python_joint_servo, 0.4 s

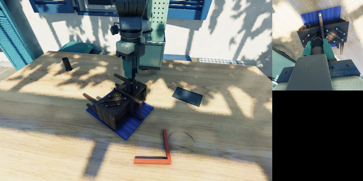R joints 11 26 17 119 -11 37 -48, 409 -9 233, 0 1 -100, 87 -49 0, 32. Camera 816 61 502, -74 -9 -66, -14 99 1
arm.servo_j([0.193, 0.453, 0.290, 2.071, -0.192, 0.645, -0.836])
arm.gripper.move(0.032)

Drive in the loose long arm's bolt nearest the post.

arm.servo_j([0.216, 0.366, 0.314, 2.086, -0.157, 0.707, -0.861])
arm.gripper.move(0.022)
